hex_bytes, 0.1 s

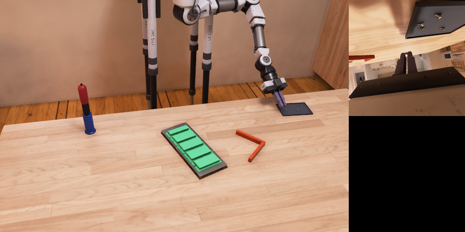R 502 836 1234, 31 55 -77, 93 0 38, 6. Base. Camera 894, 0 59 81, 100 0 0

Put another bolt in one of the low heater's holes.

8206EF7CC7188D6745FFC800800800
